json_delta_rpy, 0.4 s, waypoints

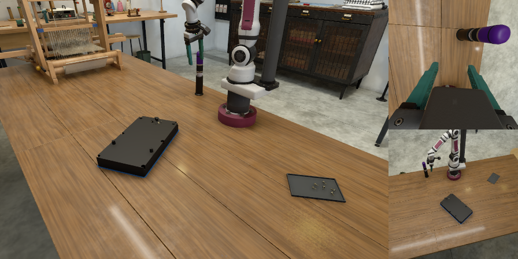R 25 -253 219, -22 -9 -97, -97 4 22, 56. Camera 803 615 538, -57 -64 -52, -75 66 1

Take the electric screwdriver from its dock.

{"arm": {"position": {"x": -54.6, "y": -25.0, "z": -11.2}, "rotation": {"roll": -10.9, "pitch": -9.8, "yaw": -23.6}}}
